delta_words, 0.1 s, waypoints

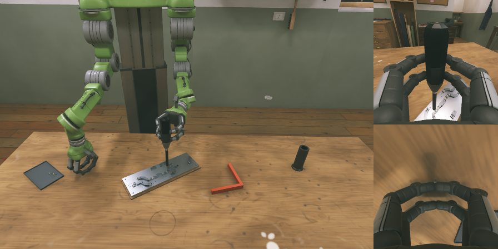R -422 708 723, -4 100 2, -52 0 -85, 0, tips 18 -7 130, 18 6 130, -18 6 130, -18 -6 130. L -71 505 707, -29 12 -95, -96 0 29, 27, tips 18 21 146, 18 -22 146, -18 -22 146, -18 21 146. Base. Camera 717, 1 55 84, 100 -1 0

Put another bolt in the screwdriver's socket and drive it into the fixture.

R right 0 tipaway 0t500505497i500492495m500492495r500508495 L up 1 cw 1 close 14t500470485i501543476m500541478r501457474 B500500500
